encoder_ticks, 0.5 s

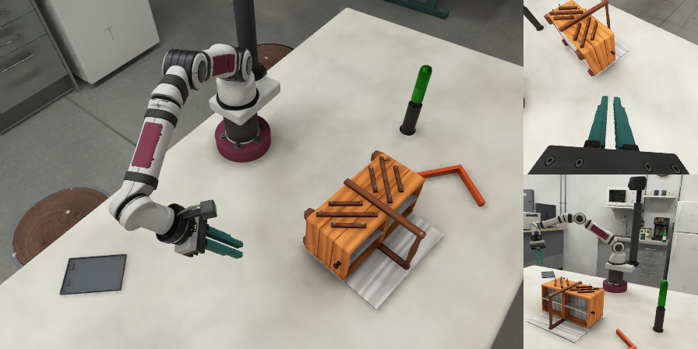R joints 65 51 60 0 107 39, 319 -359 197, 39 47 -79, 62 -77 -15, 10. Camera 645 -603 921, -44 45 -78, 77 64 -6
2783,2623,2725,2047,3265,2487,10

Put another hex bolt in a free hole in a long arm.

2866,2642,2671,1960,3152,2742,10
